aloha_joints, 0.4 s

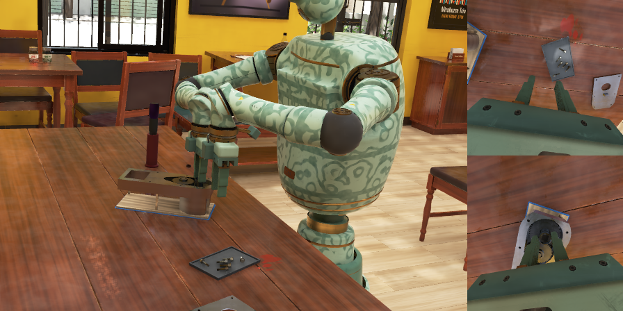R joints 74 29 -81 116 109 -119 124, 397 -83 866, 0 0 -100, 1 100 0, 25. L joints 89 45 -84 111 120 -112 96, 459 193 933, 0 0 -100, 12 99 0, 40. Torso joints 294. Base. Camera 1017 1432 1423, -41 -87 -29, -91 41 8
[1.559, 0.790, -1.461, 1.944, 2.099, -1.963, 1.670, 0.36, 1.285, 0.499, -1.408, 2.017, 1.899, -2.077, 2.173, 0.23, 0.294, 0.000, 0.000, 0.000]

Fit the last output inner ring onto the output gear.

[1.559, 0.790, -1.461, 1.943, 2.100, -1.963, 1.669, 0.36, 1.278, 0.496, -1.410, 2.013, 1.891, -2.075, 2.168, 0.14, 0.294, 0.000, 0.000, 0.000]
